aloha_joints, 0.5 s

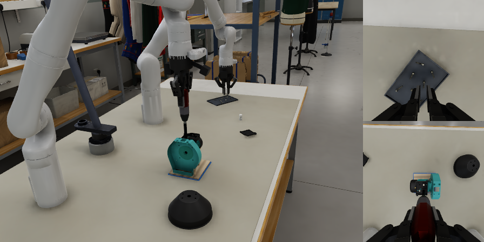R joints 17 30 -45 84 22 75 -62, 390 -2 264, 0 0 -100, 2 -100 0, 30. L joints -46 39 16 104 -16 40 -21, 310 711 61, 0 0 -100, 100 4 0, 12. Camera 821 -890 605, -41 82 -39, 90 42 -6
[-0.802, 0.677, 0.288, 1.812, -0.283, 0.691, -0.367, 0.14, 0.300, 0.523, -0.780, 1.465, 0.379, 1.309, -1.090, 0.35]

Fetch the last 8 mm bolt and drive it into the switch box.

[-0.801, 0.675, 0.290, 1.810, -0.283, 0.696, -0.371, 0.14, 0.294, 0.525, -0.780, 1.481, 0.378, 1.288, -1.090, 0.00]
